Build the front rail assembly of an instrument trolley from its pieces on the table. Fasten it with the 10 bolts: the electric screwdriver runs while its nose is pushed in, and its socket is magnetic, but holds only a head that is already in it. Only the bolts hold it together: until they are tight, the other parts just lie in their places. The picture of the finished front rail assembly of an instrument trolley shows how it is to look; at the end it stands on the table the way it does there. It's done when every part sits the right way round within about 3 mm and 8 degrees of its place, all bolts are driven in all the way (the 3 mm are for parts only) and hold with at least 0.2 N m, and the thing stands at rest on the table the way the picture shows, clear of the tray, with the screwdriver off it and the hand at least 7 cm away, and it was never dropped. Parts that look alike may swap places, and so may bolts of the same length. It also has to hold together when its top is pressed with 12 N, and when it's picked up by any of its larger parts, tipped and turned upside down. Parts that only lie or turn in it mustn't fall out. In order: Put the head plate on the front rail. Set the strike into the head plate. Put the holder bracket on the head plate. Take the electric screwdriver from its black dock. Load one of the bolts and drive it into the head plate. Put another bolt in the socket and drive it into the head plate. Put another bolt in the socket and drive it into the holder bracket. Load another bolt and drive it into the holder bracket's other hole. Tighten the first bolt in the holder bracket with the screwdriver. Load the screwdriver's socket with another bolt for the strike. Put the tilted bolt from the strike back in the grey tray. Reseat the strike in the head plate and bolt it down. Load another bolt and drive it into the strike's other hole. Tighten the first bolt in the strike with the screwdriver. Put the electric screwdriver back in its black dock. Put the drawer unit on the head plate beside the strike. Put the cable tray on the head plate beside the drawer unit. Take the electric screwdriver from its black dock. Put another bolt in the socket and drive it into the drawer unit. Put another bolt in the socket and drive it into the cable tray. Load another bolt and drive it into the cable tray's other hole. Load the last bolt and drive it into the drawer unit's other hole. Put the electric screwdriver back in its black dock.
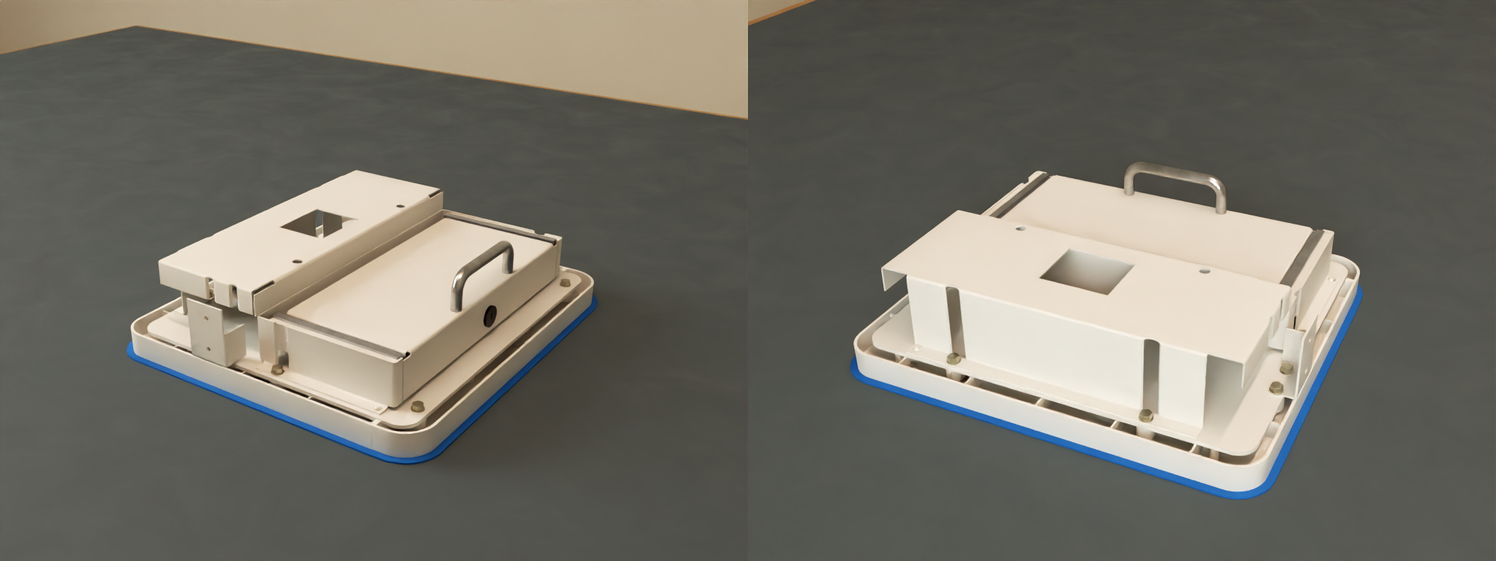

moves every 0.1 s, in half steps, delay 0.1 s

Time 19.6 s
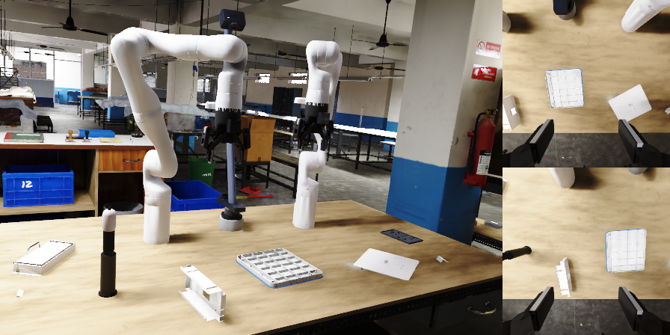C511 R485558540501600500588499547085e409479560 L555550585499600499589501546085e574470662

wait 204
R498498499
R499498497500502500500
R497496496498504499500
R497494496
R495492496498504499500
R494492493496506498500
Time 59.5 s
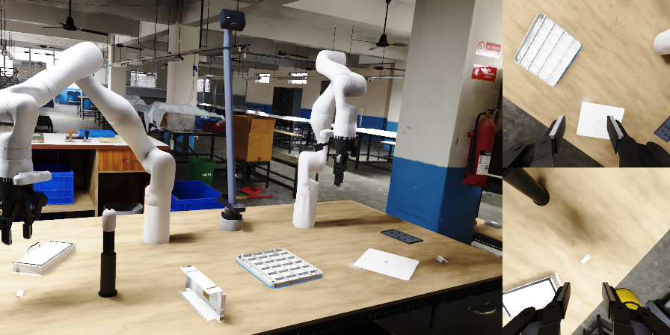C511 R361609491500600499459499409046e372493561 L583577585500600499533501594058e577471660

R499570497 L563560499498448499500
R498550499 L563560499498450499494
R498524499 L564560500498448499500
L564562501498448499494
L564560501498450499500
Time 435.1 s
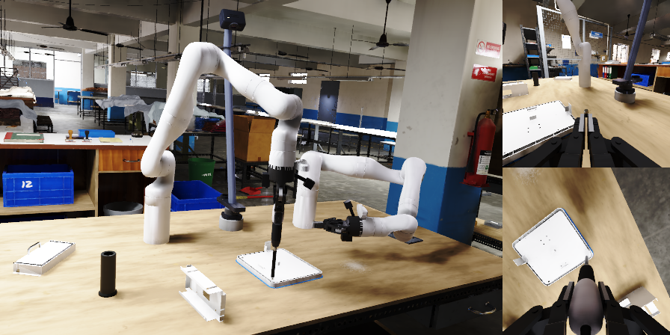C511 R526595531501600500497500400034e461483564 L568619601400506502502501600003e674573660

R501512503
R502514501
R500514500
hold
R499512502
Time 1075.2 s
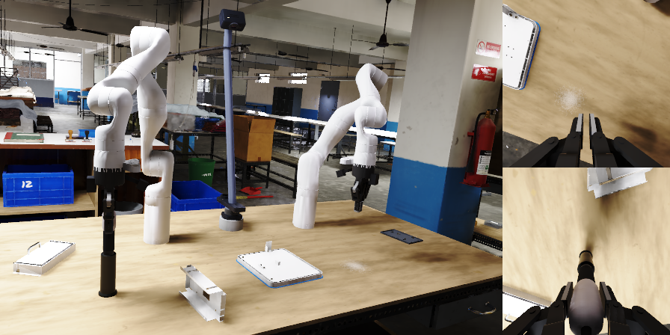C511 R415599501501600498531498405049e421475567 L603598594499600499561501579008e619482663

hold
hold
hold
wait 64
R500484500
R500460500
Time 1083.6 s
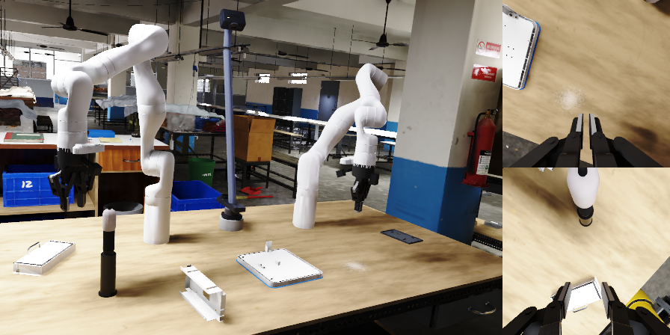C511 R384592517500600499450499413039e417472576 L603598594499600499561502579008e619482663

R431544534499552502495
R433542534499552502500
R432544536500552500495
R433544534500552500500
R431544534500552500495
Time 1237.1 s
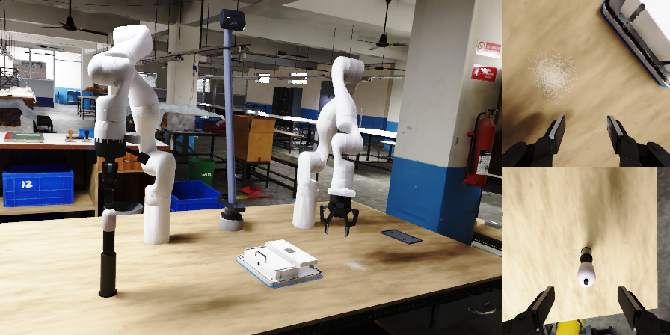C511 R414581501500600499532499405084e406474575 L588623597502600498403502525059e591478642

L552502545501528498496
L550502544500528500500
L549502541500528500496
L549502541500526500500
L550504544500526500496
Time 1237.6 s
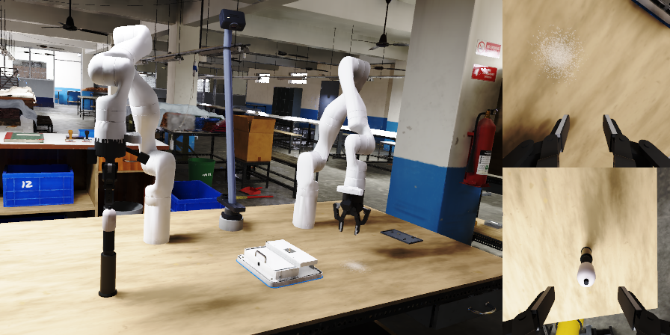C511 R414581501500600499532499405084e406474575 L601623607501600498412502548048e599477651

L550504544501526498500
L551502542501526498497
L549500541502526501500
L549500541502526501496
L549502541500528500500
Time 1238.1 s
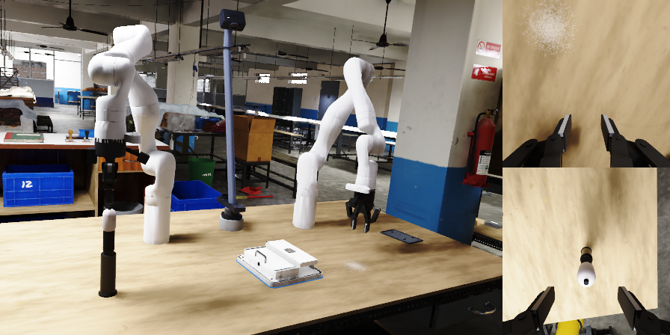C511 R414581501500600499532499405084e406474575 L616624619501600498429502570043e606477660

L550504544501528498496
L548504543501526498500
L550502544500526500496
L550502544500526500500
L550504544501528498496
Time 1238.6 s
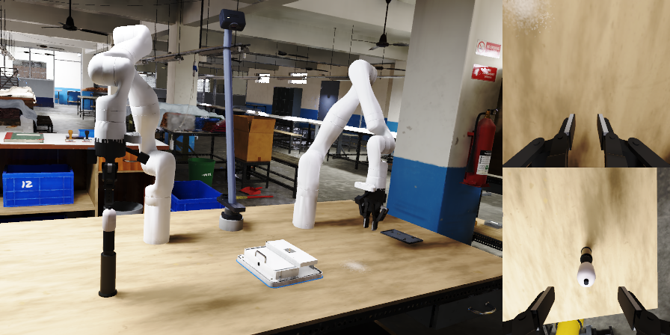C511 R414581501500600499532499405084e406474575 L629625630501600498449502586033e613478670

L550502544501528498500
L550500544502528501496
L552502545502528501500
L555504544501528498496
L555504544501528498500
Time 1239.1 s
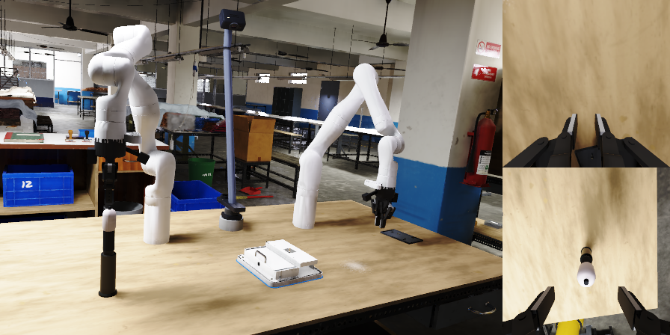C511 R414581501500600499532499405084e406474575 L643625642500600498474502596025e619481681

L555502544500530500496
L555502546500530500500
L556502549501530498496
L556502549503530499500
L556502549500530500496
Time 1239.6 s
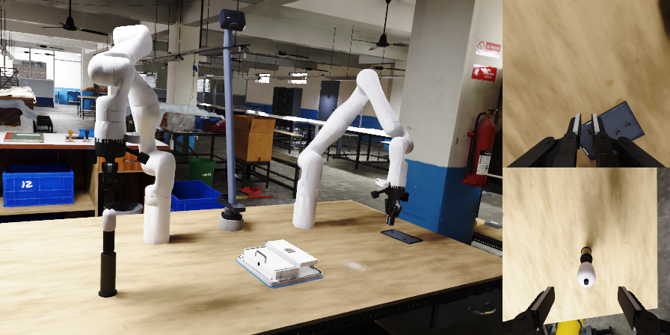C511 R414581501500600499532499405084e406474575 L656626652500600497499503600015e626485694

L555504548500530500500
L556506549501532498497
L559510548501532498500
L552520545502528501500
L529536523502516501500
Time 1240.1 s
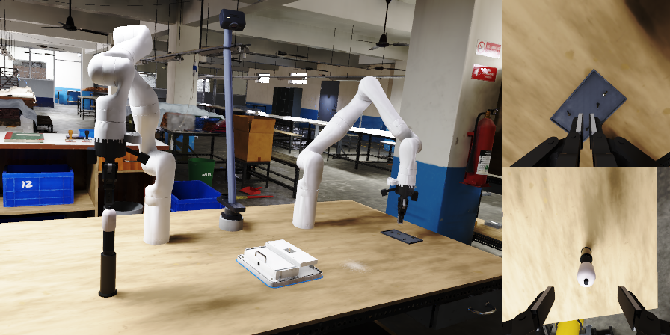C511 R414581501500600499532499405084e406474575 L673627666500600497531503595008e632493707

L508542506
L499528497
hold
hold
L500498500
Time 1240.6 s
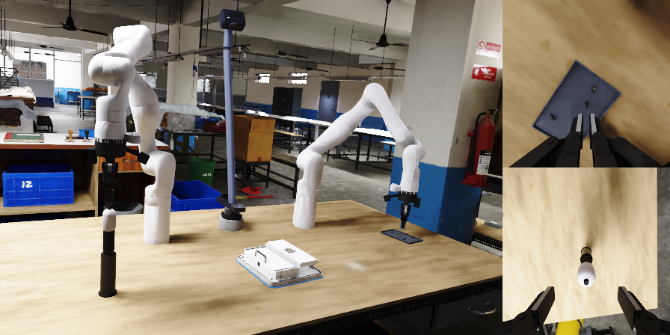C511 R414581501500600499532499405084e406474575 L677634669499600498537502593009e638498709

hold
hold
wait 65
R500502500500500500489
R500514500
R500530500501500498473
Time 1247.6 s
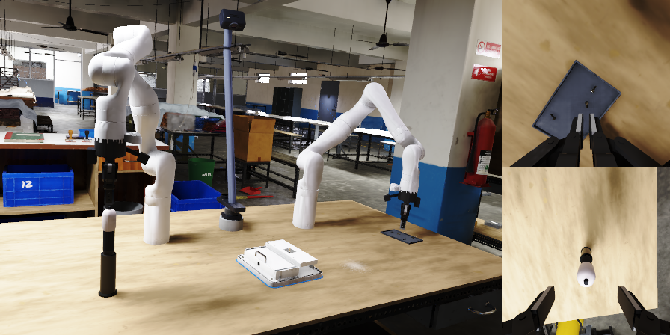C511 R414581501500600498531499405077e406474575 L677634669499600498537502593009e637498709

R500542500
R500544500500500500494
R502546501500500500500
R500542500
R500536500
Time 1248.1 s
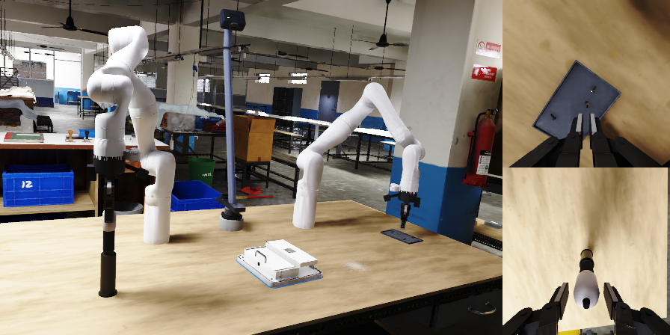C511 R414593501501600499531499405050e404476570 L677634669499600498537502593009e637498709

R500530500
R500522500
R500512500498500499460
R500506500500500500460
R500500500500500500460
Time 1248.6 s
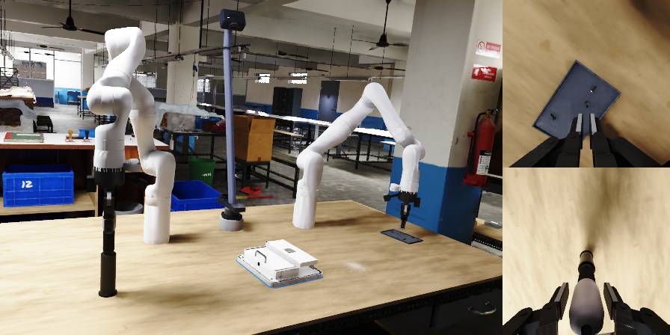C511 R414599501501600499531499405045e403477567 L677634669499600498537502593009e637498709

R500500500500500500465
hold
hold
hold
hold
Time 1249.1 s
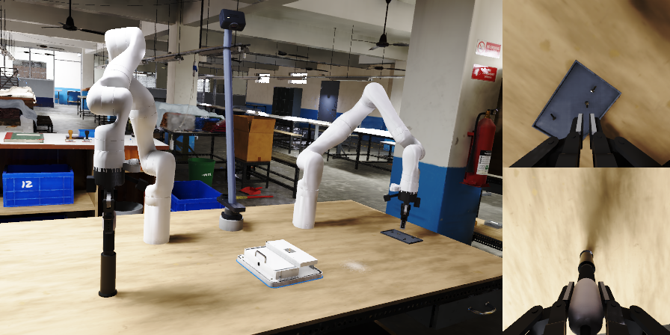C511 R414599501501600499531499405034e403477567 L677634669499600498537502593009e637498709

hold
hold
hold
Re512496503
hold
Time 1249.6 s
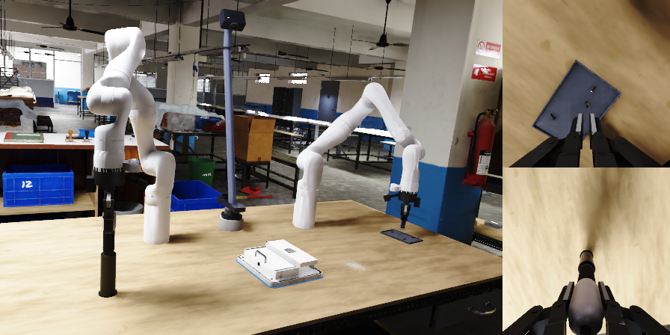C511 R414599501501600499531499405034e403477567 L677634669499600498537502593009e637498709

hold
hold
hold
hold
hold
hold
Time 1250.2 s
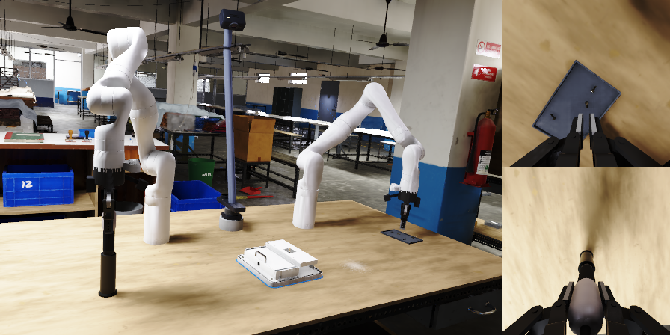C511 R414599501501600499531499405034e404477567 L677634669499600498537502593009e637498709

hold
hold
hold
hold
hold
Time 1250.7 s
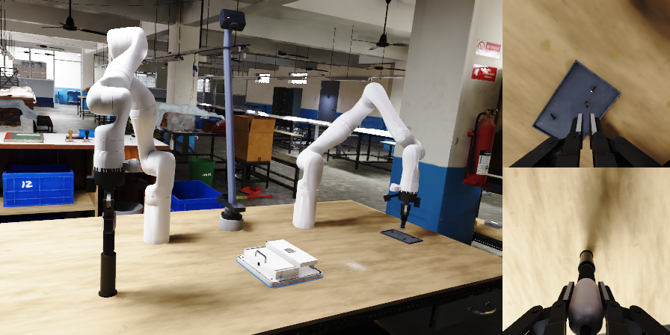C511 R414599501501600499531499405034e404477567 L677634669499600498537502593009e637498709

hold
hold
hold
hold
hold
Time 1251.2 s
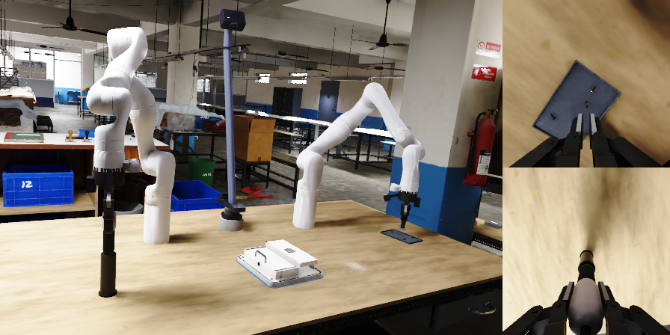C511 R414599501501600499531499405034e404477567 L677634669499600498537502593009e637498709

hold
hold
hold
hold
hold
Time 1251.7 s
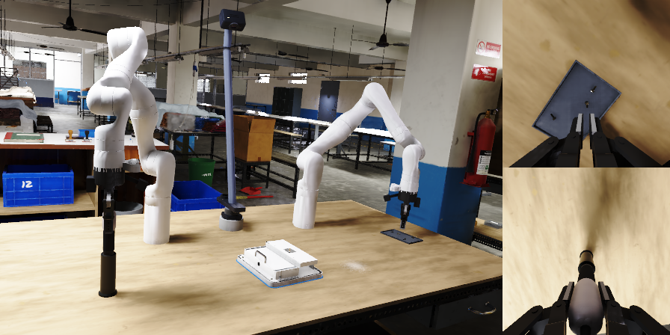C511 R414599501501600499531499405034e404477567 L677634669499600498537502593009e637498709

hold
hold
hold
hold
hold
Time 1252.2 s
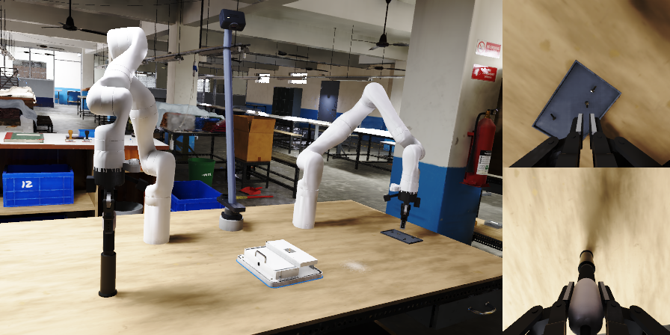C511 R414599501501600499531499405034e404477567 L677634669499600498537502593009e637498709

hold
hold
hold
hold
hold
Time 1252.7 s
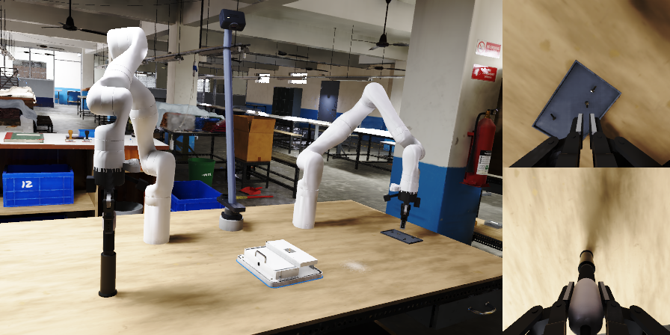C511 R414599501501600499531499405034e404477567 L677634669499600498537502593009e637498709

hold
hold
hold
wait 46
L500506500
L500518500501498498500
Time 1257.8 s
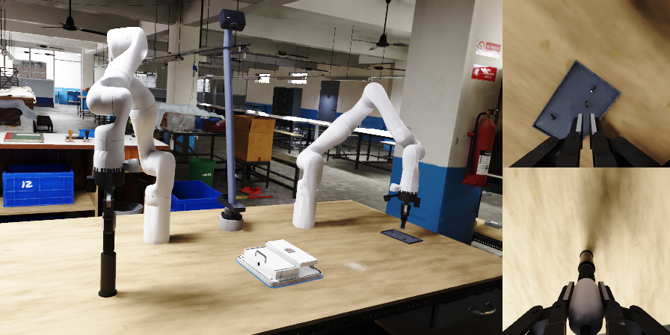C511 R414599501501600499531499405034e404477567 L677634669499600498537502593009e637498709

L500528500501496498500
L500528500
L502526501500498500500
L501520498500498500500
L502512501
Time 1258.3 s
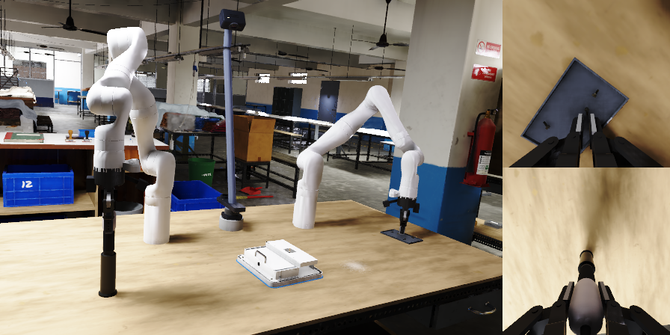C511 R414599501501600499531499405034e404477567 L677641669500600498535502594009e641501707

hold
L500502500500500500495
hold
hold
hold
L499496502
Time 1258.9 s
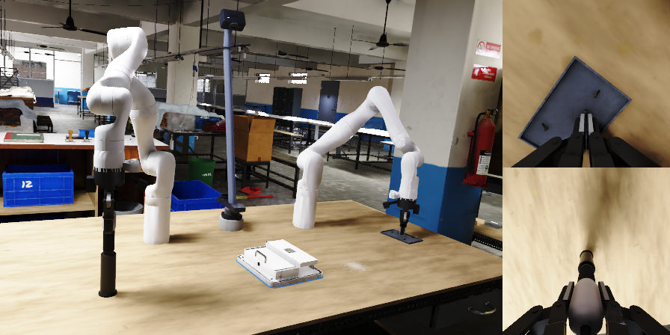C511 R414599501501600499531499405034e404477567 L677642669500600498535501594002e642501707

hold
L501502503
hold
hold
hold
